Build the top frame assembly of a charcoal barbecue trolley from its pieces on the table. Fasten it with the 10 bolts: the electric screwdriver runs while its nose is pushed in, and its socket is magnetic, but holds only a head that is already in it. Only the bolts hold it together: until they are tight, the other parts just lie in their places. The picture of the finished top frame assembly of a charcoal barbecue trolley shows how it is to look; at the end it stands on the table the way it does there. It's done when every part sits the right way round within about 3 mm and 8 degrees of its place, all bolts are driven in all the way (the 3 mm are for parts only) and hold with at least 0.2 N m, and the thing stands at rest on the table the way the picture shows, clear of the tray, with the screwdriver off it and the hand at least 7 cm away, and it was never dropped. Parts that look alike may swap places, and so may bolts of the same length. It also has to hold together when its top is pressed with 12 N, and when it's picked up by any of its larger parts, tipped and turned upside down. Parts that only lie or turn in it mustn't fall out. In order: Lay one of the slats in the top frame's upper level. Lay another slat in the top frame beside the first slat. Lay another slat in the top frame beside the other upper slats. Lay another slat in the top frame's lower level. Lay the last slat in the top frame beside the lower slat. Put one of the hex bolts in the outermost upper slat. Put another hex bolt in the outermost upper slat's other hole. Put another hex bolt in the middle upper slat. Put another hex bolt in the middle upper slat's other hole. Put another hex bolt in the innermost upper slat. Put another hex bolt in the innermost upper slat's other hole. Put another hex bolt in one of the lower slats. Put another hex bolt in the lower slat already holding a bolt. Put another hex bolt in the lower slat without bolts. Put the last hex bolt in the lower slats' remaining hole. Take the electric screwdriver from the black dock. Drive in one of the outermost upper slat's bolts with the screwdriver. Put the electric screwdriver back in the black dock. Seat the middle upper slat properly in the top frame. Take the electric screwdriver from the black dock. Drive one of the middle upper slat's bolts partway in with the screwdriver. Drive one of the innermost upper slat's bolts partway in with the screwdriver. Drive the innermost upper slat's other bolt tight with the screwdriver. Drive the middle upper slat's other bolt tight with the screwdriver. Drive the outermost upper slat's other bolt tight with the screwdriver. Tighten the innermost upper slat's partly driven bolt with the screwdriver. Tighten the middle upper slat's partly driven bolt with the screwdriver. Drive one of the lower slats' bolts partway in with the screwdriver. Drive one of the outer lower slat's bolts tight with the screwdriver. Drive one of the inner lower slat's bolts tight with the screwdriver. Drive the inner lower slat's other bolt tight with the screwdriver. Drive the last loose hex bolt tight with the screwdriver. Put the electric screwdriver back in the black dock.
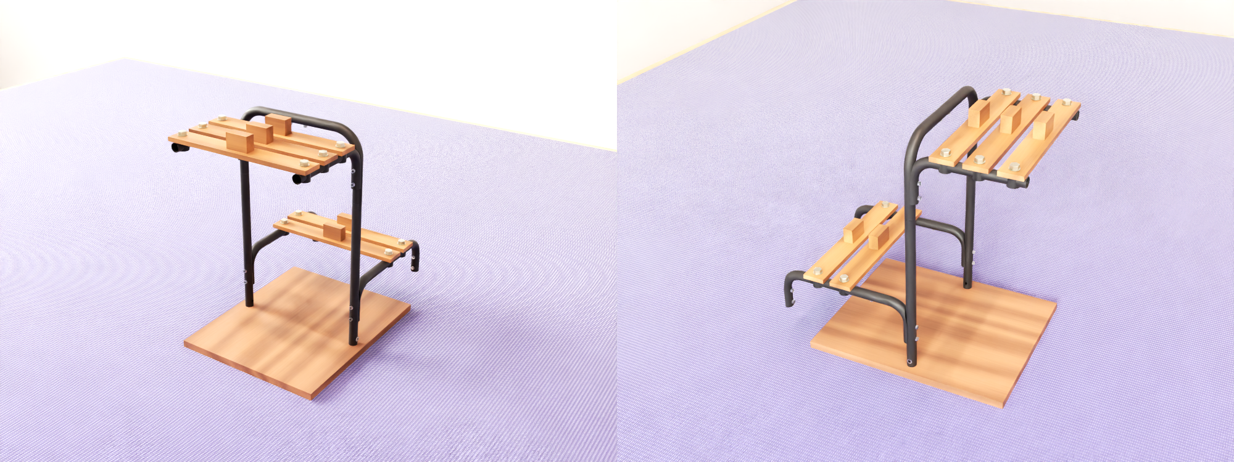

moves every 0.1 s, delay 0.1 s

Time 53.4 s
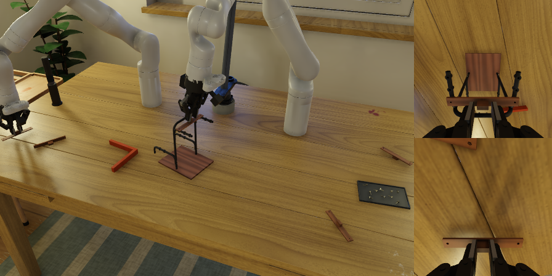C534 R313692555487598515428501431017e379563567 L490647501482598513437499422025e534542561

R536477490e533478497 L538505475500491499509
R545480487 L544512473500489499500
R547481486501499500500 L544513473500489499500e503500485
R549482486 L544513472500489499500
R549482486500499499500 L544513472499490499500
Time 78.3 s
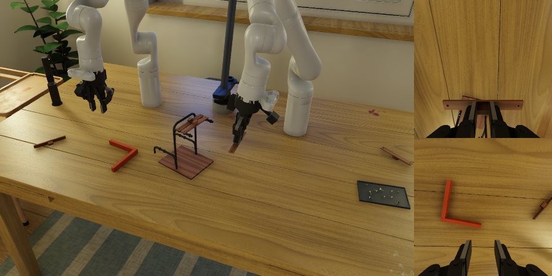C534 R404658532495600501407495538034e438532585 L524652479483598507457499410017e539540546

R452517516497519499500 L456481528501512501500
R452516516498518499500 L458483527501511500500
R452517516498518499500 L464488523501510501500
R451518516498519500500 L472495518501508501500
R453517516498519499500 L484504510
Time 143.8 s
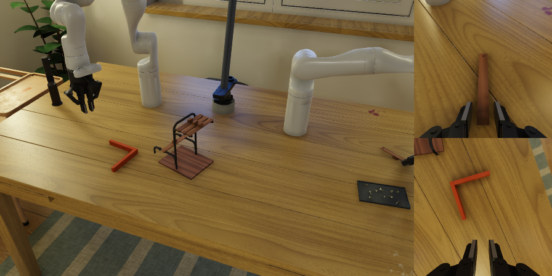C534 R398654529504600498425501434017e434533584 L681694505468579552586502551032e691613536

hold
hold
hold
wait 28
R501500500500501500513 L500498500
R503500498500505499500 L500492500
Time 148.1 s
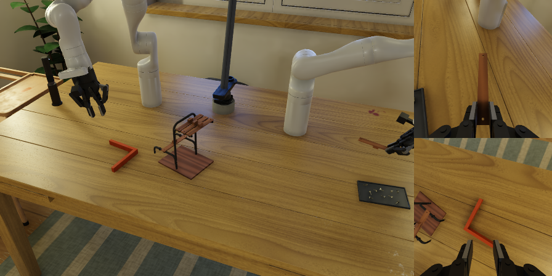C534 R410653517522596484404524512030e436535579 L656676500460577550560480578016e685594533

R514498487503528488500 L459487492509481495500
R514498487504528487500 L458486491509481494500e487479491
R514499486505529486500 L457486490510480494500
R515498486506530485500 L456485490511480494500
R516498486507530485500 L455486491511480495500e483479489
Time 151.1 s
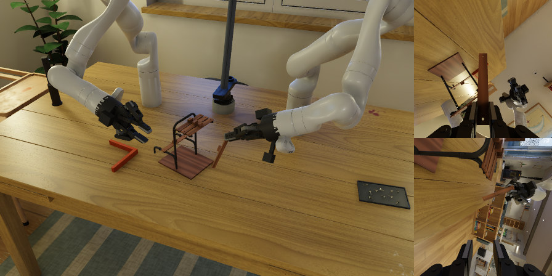C534 R456648473582537457538408493030e430560545 L516646466416543532447443437016e622560491

R517506490503502496500 L445493488525485498500
R513504492e509505495 L445492489525486498500e468508484
R506503496 L449493490523487498500
R503501499 L455494490521489498500
L467496492516492499500
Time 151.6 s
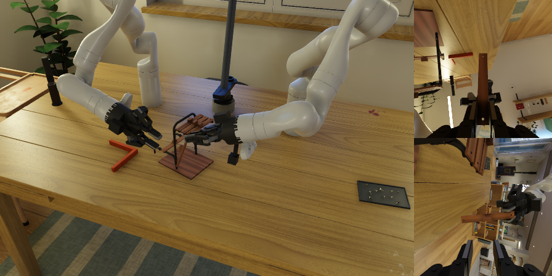C534 R463650469583534456532406489030e434563542 L491644461411535528463478410016e604564482

L479497495510495500500
L490499497
L497499499501499500500
hold
hold
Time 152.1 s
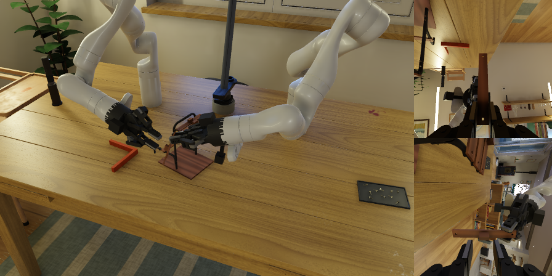C534 R463650469583534456532406489030e434563542 L481643459409531526471494405016e599567479

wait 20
R500500500500500500497
R503501498500499500500
R507502495500498499500
R511503493500498498500
R512503492
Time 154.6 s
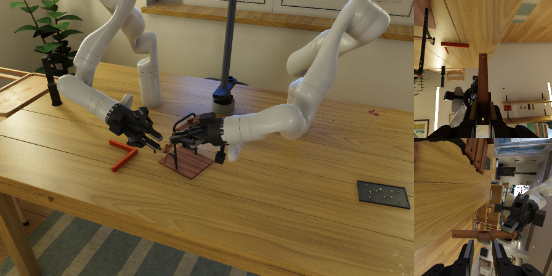C534 R464651468584534457532406489027e434564541 L481643459409531526471494405016e599566479

R511503493499499499500
R509503495
R505502497
hold
hold
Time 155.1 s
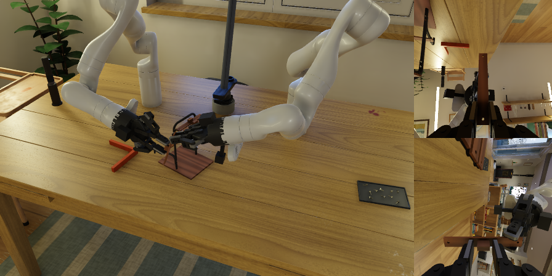C534 R469652465585532458531405491027e435567539 L481643459409531526471494405016e599566479

R500500500500500500473
hold
hold
hold
hold
hold
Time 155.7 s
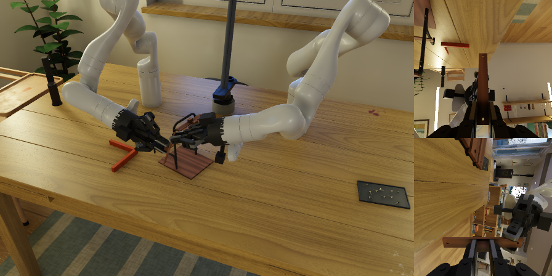C534 R469652465585532458531405490017e435567539 L481643459409531526471494405016e599566479

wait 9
L500500500500500500515
hold
hold
hold
hold
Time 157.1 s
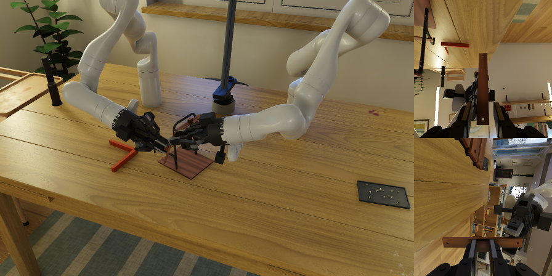C534 R469652465585532458531405490017e435567539 L481643459409531526471494405031e599566479

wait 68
R499500501
R496500503500500501500 L505498499e500497502
R491501507499499503500 L511497497
R485501516496497511500 L520495495499500500500
R481501528493494520500e513475521 L528497495497501499500
R479500536490490528500 L537501497494502497500
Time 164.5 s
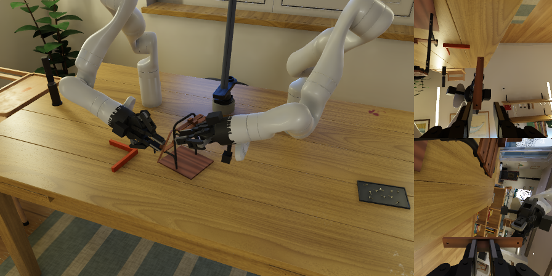C534 R464653470582539459541409496017e435564541 L487642457409532525471492405031e601565480

R477502542490487533500 L543507501490503495500e515483518
R479504544491484534500 L548512503487505493500
R485506545492481534500 L550514506485506492478
R495512546494479533500 L552515506485507492500e514482522
R503516546496478533500 L552514506486508492500
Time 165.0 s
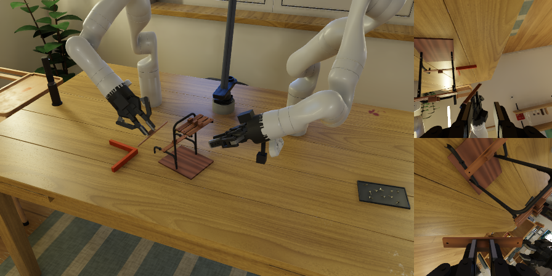C534 R454654492559574468580448528017e446546560 L511646459415547523462476411031e611557490

R512522544498478531500 L552514506486508492500e510484521
R518525540499478528500 L551515506485508491500
R522527539501477526500 L551515506486509491500
R522526537501477524500 L551515507487510491500e507488519
R517523528502482519500 L552516507487510491500
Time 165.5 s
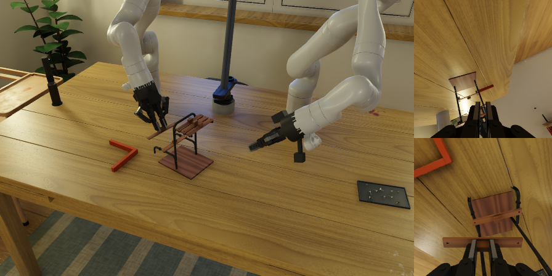C534 R462666514526595483576490564017e462537580 L539653462426565520445461426008e617549502

R512522519502487513500 L551515507487510490500
R507519511502493507500 L552515506488511490500e504490518
R503515505501497503500 L551514507488512490500
R501508501 L552516507489512490500
L551515506489512490500e504493514
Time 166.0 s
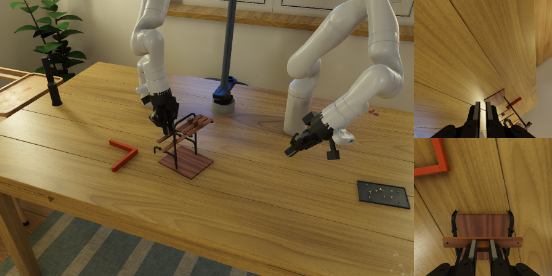C534 R467675521512599489566501575017e472540583 L566660466442580516426457449008e621543512

L551515506490512490500
L551515506490512490500e503494513
L552515507491512490500
L552514507491513489500
L553514506491513489500
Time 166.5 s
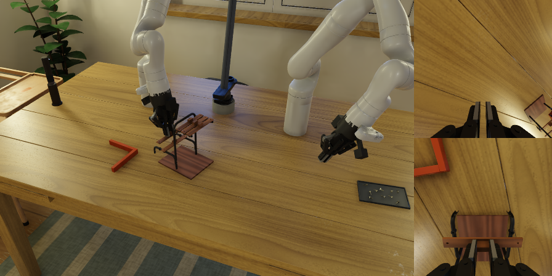C534 R467676521512599489566501575017e472540582 L593668470461591511410464475008e625541519

L551515506492513489500
L552515506493513489500
L552514505494514489500
L552514506494514488500
L551513506495514488500
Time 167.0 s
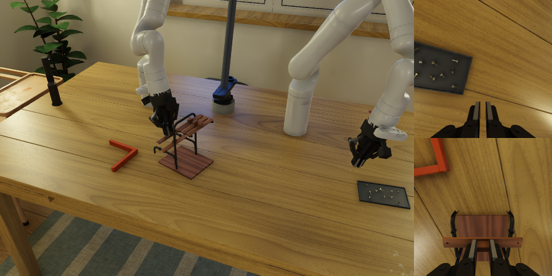C534 R467676521512599489566501575017e472540582 L620675475481598506402481503008e630541524

L547512506496512489500
L541511505496511491500
L529509504497508493500e502501500
L519506502498505495500
L509502500
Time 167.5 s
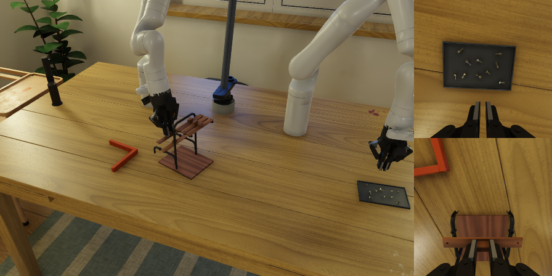C534 R467676521512599489566501575017e472540582 L640681478497600501403496522008e635542527

hold
L499500499500500499500
hold
L500500500
hold
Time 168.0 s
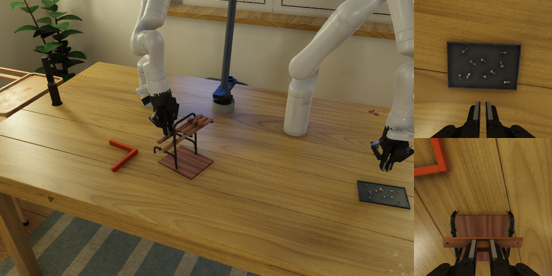C534 R467676521512599489566501575017e472540582 L642682478499600500403499524008e634542526

hold
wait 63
R500502500
R500508500500500501500
R501512500501501502500
R501512500501501502500e512508493
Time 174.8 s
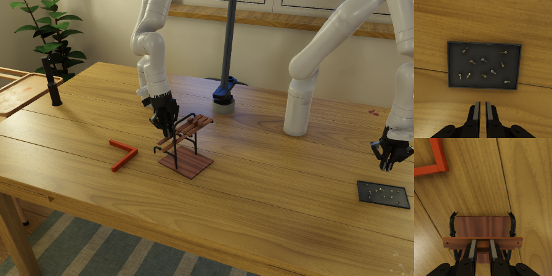C534 R467678521511599489566501575017e473541581 L642682478499600500403499524008e634542526

R501508499
hold
hold
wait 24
R499500500
R499501500
